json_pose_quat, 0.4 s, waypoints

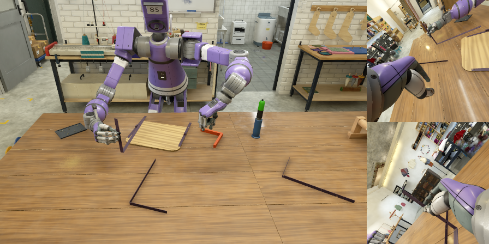R 661 -53 948, 10 99 5, 100 -10 0, 0, tips 15 41 124, 21 53 125, 4 52 126, -13 50 121. L 582 329 976, -1 0 -100, -50 86 1, 10, tips 15 -29 124, 16 -64 126, 7 -43 74, -10 -41 66. Base. Camera 1524 375 1547, -85 -14 -50, -17 99 2
{"right": {"position": [0.661, -0.053, 0.948], "rotation": [0.486, -0.511, -0.464, -0.536], "gripper": 0.000, "thumb": [0.015, 0.041, 0.124], "index": [0.021, 0.053, 0.125], "middle": [0.004, 0.052, 0.126], "ring": [-0.013, 0.050, 0.121]}, "left": {"position": [0.582, 0.329, 0.976], "rotation": [0.002, 0.261, -0.965, -0.003], "gripper": 0.010, "thumb": [0.015, -0.029, 0.124], "index": [0.016, -0.064, 0.126], "middle": [0.007, -0.043, 0.074], "ring": [-0.010, -0.041, 0.066]}, "base": [0.000, 0.000, 0.000]}

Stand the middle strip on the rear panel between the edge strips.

{"right": {"position": [0.659, -0.051, 0.950], "rotation": [0.485, -0.512, -0.464, -0.536], "thumb": [0.016, 0.052, 0.120], "index": [0.020, 0.049, 0.124], "middle": [0.004, 0.048, 0.124], "ring": [-0.012, 0.046, 0.119]}, "left": {"position": [0.579, 0.330, 0.977], "rotation": [0.000, 0.262, -0.965, -0.001], "index": [0.015, -0.064, 0.126], "middle": [0.006, -0.043, 0.074]}, "base": [-0.093, 0.041, -0.003]}
